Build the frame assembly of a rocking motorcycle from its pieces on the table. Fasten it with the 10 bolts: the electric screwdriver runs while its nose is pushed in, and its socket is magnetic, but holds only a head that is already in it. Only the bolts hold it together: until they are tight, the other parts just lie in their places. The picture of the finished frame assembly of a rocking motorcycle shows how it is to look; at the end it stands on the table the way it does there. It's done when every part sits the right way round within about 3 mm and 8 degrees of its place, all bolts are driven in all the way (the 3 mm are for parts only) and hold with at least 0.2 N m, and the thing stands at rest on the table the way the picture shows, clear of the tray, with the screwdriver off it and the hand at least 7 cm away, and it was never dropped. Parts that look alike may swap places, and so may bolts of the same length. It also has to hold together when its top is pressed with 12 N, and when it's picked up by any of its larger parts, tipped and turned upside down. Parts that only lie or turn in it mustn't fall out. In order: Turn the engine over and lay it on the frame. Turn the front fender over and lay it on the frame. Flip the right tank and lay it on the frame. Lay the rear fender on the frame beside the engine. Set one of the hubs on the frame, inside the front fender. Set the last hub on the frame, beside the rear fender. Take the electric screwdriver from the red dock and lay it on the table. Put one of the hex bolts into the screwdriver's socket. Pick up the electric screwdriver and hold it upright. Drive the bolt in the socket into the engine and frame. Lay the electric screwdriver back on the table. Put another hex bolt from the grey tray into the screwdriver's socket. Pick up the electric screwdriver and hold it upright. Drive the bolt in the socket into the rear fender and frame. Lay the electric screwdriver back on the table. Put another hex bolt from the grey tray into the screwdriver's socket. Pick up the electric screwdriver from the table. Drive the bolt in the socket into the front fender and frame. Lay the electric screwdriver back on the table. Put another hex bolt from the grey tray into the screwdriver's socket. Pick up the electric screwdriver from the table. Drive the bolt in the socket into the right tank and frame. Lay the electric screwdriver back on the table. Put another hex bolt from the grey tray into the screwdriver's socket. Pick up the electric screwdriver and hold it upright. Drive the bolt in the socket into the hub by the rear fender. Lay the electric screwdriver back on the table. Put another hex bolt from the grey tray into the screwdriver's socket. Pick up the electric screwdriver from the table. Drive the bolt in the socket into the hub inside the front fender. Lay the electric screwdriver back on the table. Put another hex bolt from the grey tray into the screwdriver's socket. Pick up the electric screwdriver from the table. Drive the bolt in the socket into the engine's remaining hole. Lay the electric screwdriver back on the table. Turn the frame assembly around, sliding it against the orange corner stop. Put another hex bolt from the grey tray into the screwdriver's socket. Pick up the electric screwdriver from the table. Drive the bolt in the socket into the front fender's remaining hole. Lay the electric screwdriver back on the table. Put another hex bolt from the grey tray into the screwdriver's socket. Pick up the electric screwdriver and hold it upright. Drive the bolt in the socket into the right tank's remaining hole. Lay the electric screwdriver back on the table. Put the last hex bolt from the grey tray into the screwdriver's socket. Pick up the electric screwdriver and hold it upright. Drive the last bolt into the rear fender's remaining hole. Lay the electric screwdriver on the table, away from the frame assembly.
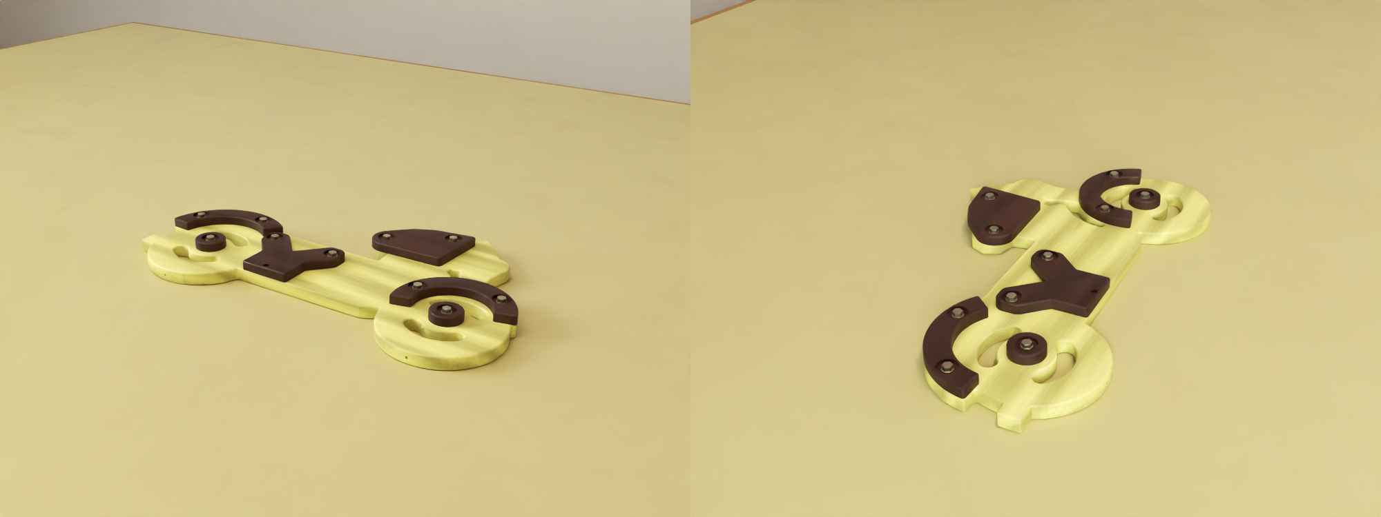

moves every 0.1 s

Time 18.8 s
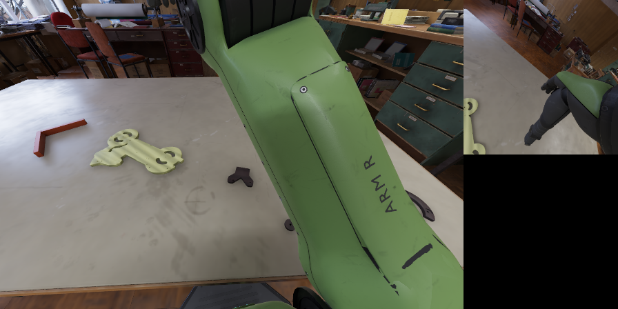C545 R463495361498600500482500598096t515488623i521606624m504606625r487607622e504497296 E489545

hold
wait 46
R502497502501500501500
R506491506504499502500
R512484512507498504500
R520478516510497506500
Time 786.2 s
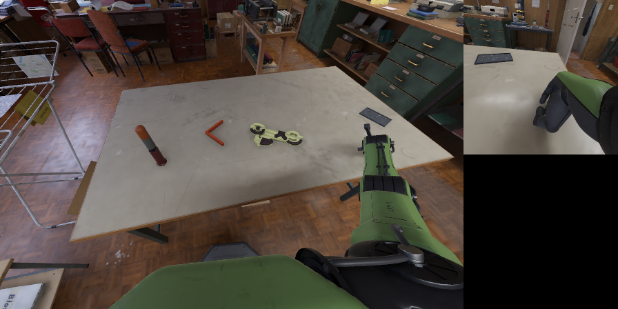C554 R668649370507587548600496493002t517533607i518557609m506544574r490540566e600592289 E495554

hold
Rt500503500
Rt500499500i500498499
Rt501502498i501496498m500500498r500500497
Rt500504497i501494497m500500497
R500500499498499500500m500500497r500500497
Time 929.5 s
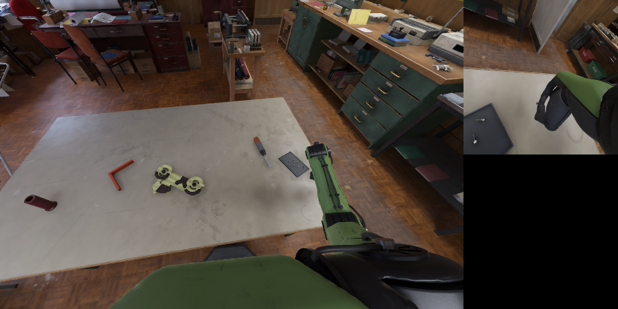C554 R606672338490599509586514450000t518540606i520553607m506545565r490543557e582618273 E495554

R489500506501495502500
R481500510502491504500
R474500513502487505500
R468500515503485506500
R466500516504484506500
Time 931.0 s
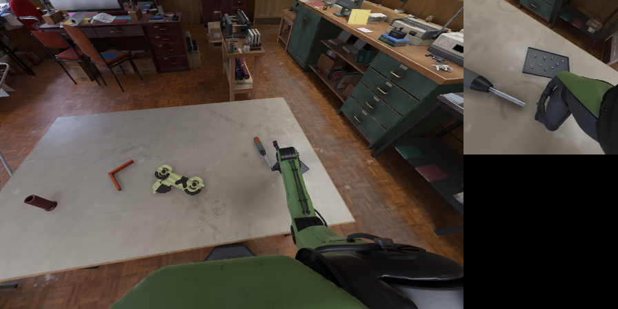C554 R560678357458590509589539525000t518541606i520553607m506545565r490543557e560626271 E495554

R491509510501498502500
R497503506
hold
hold
hold
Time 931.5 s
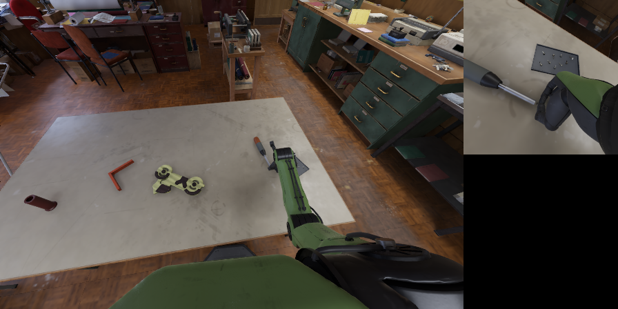C554 R557681359456589509587541527000t518541606i520553607m506545565r490543557e558626274 E495554

Rt501503498
hold
hold
hold
hold
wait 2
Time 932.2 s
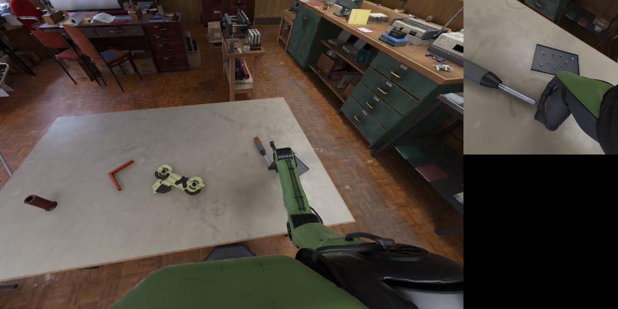C554 R557681359456589509587541527000t519541606i520553607m506545565r490543557e558626274 E495554

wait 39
Ri500498499
hold
hold
R499499500
R498499500
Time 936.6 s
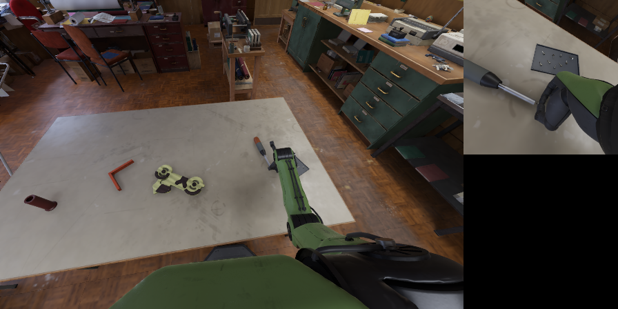C554 R557681359456589509587541527000t519541606i519553607m506545565r490543557e558626274 E495554

R498499502
R498500503
R499500502500500500500
R499500502
R499499503
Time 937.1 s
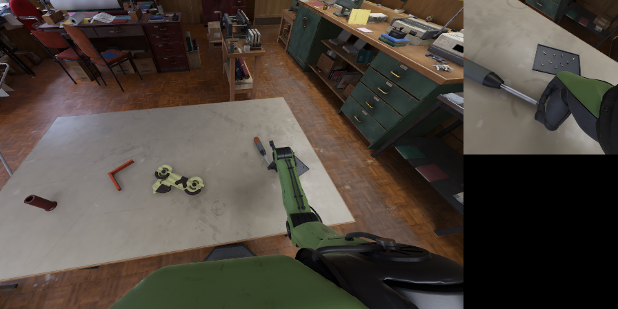C554 R556681360455589509587541527000t519541606i519553607m506545565r490543557e558625274 E495554

R499499503
Ri500497499
hold
hold
hold
R500500501500500500500
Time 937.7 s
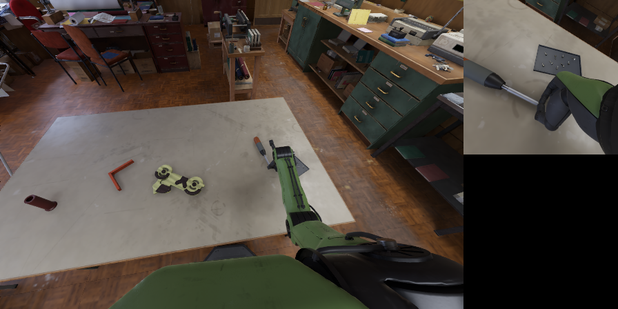C554 R556680361455589509587541527000t518541606i519553607m506545565r490543557e558625275 E495554

hold
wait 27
Ri501498499
Rt500501499i500499499
R499499500t500499500i500501500
R499495500t500498500i499502500
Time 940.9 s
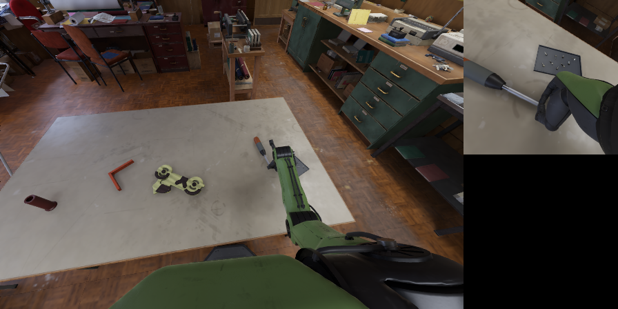C554 R556680361455589509587541527000t518540606i519554607m506545565r490543557e558625275 E495554

R499489500t500496500i499503500
R500481500500500499500t500492500i499507500m500500502r500499502
R500475500501499499500i499507500m500498504r500499505
R500473500501499499500m500500503r500499505
R500475500501499499500m500498505r500499505
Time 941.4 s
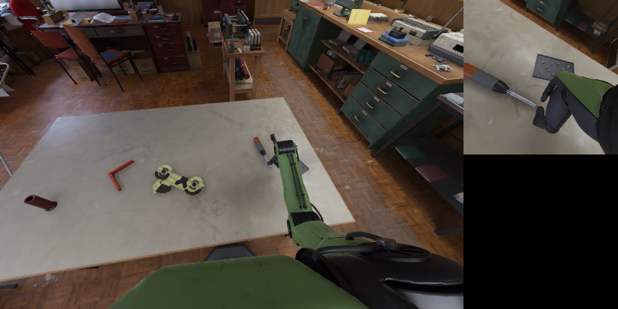C554 R556669361456589510587540528006t518532606i518562607m506544568r490542562e559625275 E495554

R500483500m500500506r500498504
Rm500500502r500499503
Rm500500502
Rm500500502
hold
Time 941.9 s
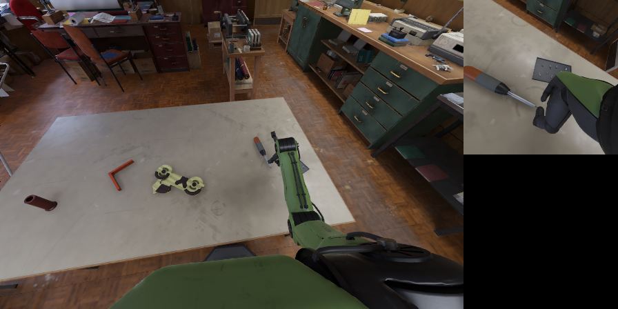C554 R556666361457590510587539529006t518532606i518562607m507543573r490540566e559625275 E495554

hold
hold
hold
hold
hold
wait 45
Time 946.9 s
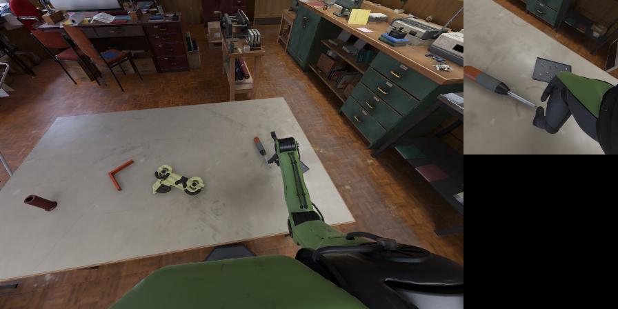C554 R556666361457590510587539529006t518532606i518562607m507543574r490540566e559625275 E495554

R499493500501500500500
R499486500
R500487500
hold
hold
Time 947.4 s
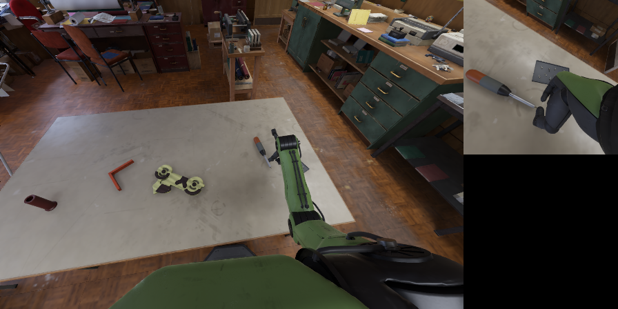C554 R556662361457590511588539529006t518532606i518562607m507543574r490540566e559625276 E495554

hold
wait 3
Rt500499501i500501502
Rt500494507i499509510m499501506
Rt500479517i500523518m498510531
Rt500466516i504535514m497538547
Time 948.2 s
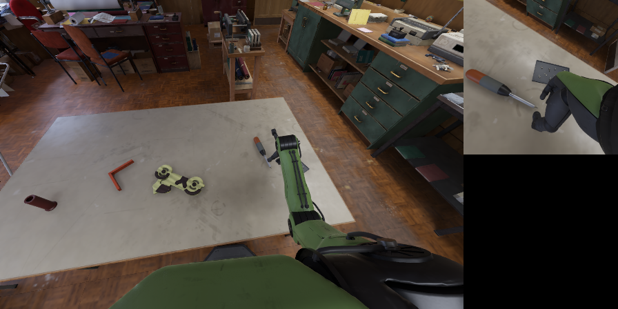C554 R556662361457590511588539529030t518519619i517580623m505547595r490540566e559625276 E495554

Rt500467509i504532505m500560540
Rt499478501i506518499m502551519
Rt497490499i504507498m503525502
Rt497494499m501509500
Rm500504500
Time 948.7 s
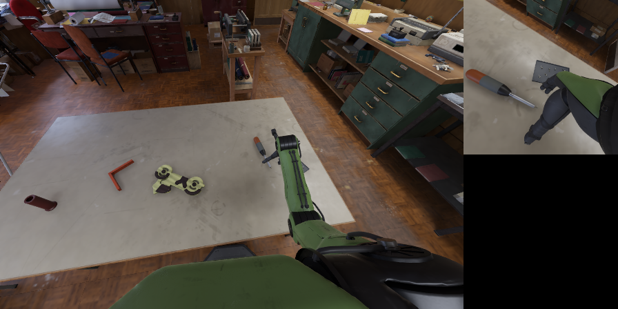C554 R556662361457590511588539529096t515488623i524605624m506605625r490540566e559625276 E495554

Ri500501500
hold
hold
R499500500 B500500502
R496500502500499500500 B500500510
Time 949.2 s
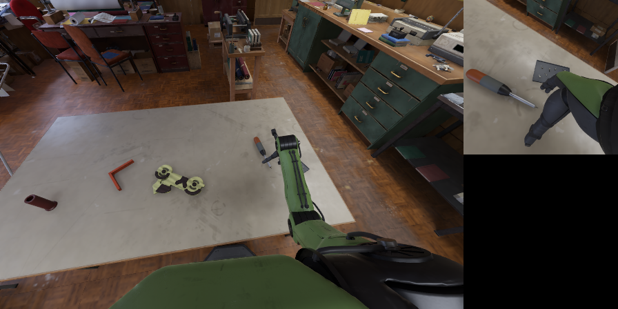C554 R556662361457590511588539529096t515487623i524606624m506606625r490540566e559625276 E495554

R490500504500497501500 B500500523
R483499507500495502500 B500500536
R478499509500494503500 B500500547
R476499509500494503500 B500500557
R478500507500494503500 B500500566
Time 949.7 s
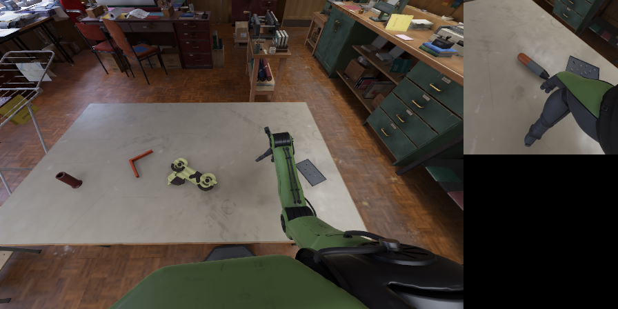C554 R547662364453588507583542536096t515487623i524606624m506606625r490540566e554624279 E495554

R480499506500494503500 B500500573
R483499505500495502500 B500500577
R486500504500497502500 B500500579
R491500503500498501500 B500500581
R495500501 B500500579
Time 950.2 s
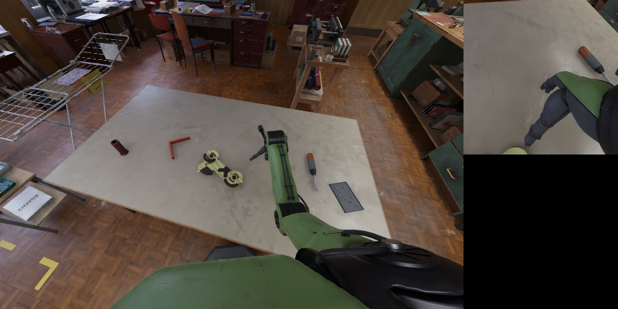C554 R539662367449586503579545542096t515487623i524606624m506606625r490540566e551623280 E495554

R499500500 B500500575
R504500498500501500500 B500500569
R509499497500503499500 B500500562
R513500496500504498500 B500500552
R517500495500504498500 B500500541
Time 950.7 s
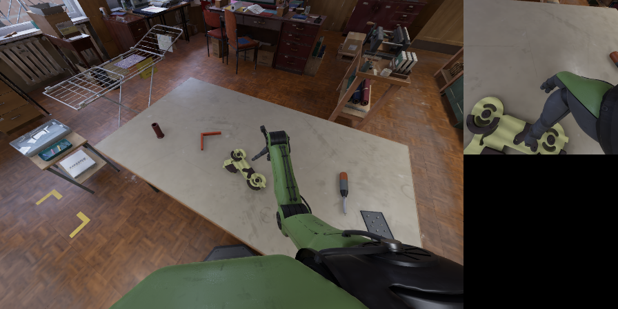C554 R543662366451587505581544539096t515487623i524606624m506606625r490540566e552623280 E495554

R520500493500505497500 B500500529
R522500492500506497500 B500500516
R524500491500507497500
R522500491500506497500
R516501493500504498500
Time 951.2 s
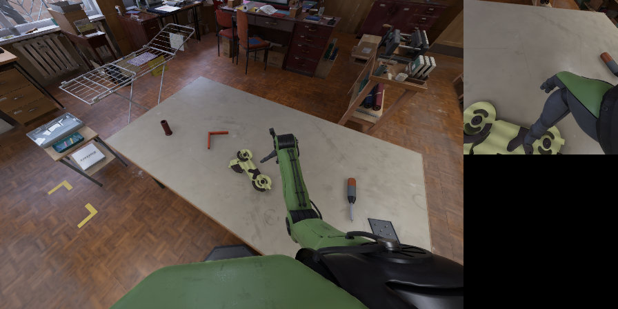C554 R553662362456589509586540531096t515487623i524606624m506606625r490540566e558624277 E495554

R509500497500503499500
R504500499
hold
hold
hold
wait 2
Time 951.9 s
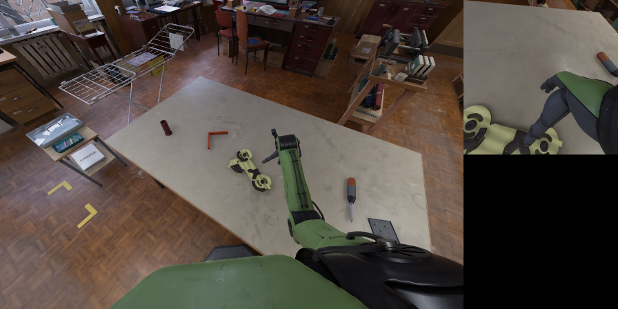C554 R556662361457590510588539529096t515487623i524606624m506606625r490540566e559624276 E495554

hold
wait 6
R502500500t500506502i500492501m500496500
R510503498499502498500t500514502i500484501m500488500
R521506496497504497500i500486501m500488500
R532507494496507495500t500510500i500488500m500488500
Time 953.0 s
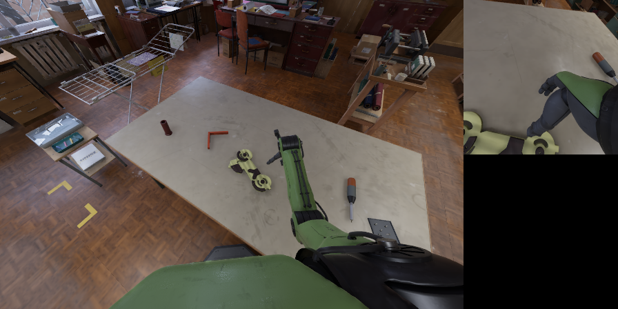C554 R560663361459591510589537525080t515499625i524592625m506596625r490540566e562624276 E495554

R541507493495508494500t500508499i500490500m500488500
R546507491495509493500t500509500i500496500m500488500
R548505490495509493500t500504500i500496500m500495500
R549503488494510493500t500504500m500496500
R549502487494510493500
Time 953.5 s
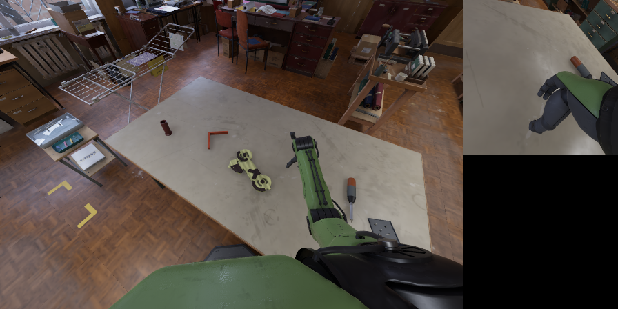C554 R586667355473596506596527505058t515510625i524582625m506582625r490540566e573620277 E495554

R550501487495510493500t500503500
R550501486496510493500i500498500m500498500
R550501485496510493500t500506500i500496500m500496500r500500498
R549502483496510493500t500506499m500497499r500500497
R548501482496510493500t500500499i500501500m500502500r500500501
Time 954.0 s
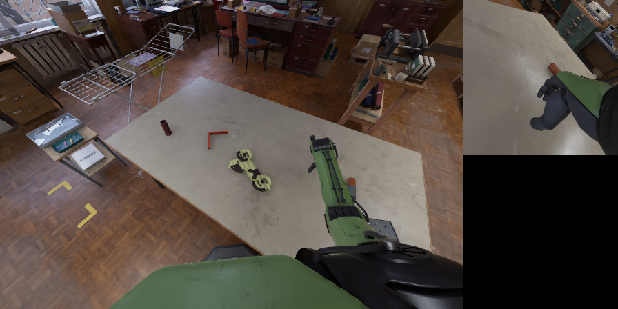C554 R612668348485599503598515486047t515516624i524578625m506578625r490541564e584615277 E495554

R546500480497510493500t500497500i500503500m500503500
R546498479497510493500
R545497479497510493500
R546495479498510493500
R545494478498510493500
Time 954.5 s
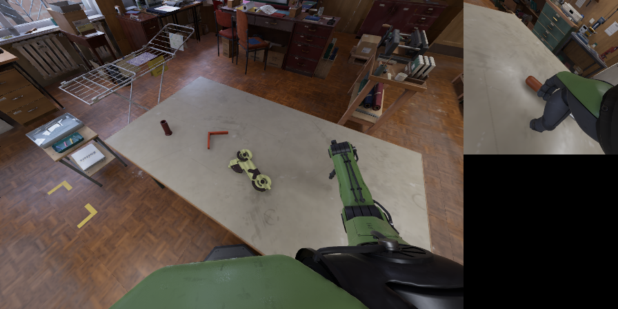C554 R636667338498600500595502468054t515512624i524581625m506581625r490541566e593610275 E495554

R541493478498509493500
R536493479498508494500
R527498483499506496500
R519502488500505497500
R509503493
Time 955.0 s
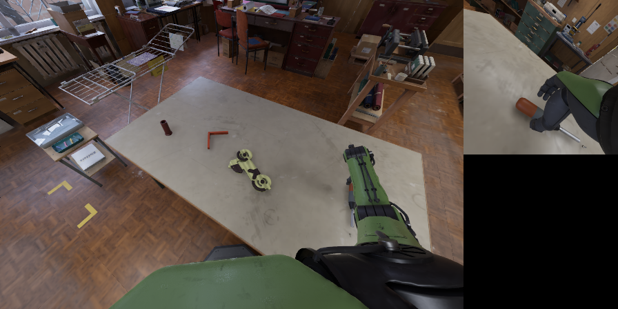C554 R651666330505600498590494457054t515512624i524581625m506581625r490541566e599605274 E495554

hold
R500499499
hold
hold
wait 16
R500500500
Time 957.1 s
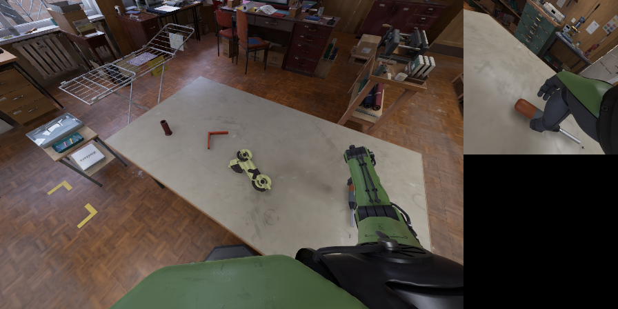C554 R652666330506600498590494457054t515512624i524581625m506581625r490541566e599605274 E495554

R501506496500501500500
R502513492500502500500
R502520492501502501500
R501524496502501502500
R500522498502500502500
